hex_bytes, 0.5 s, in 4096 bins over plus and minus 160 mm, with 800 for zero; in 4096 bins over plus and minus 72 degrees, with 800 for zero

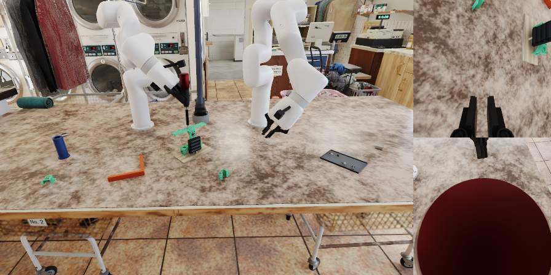R -105 261 898, 70 71 -11, -15 -1 -99, 29. L 238 406 848, -63 77 -5, -64 -49 59, 12. Camera 525, -1 45 89, 100 3 0

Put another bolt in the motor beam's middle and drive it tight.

800800800800800800FFF63033257E9827365C6DD7
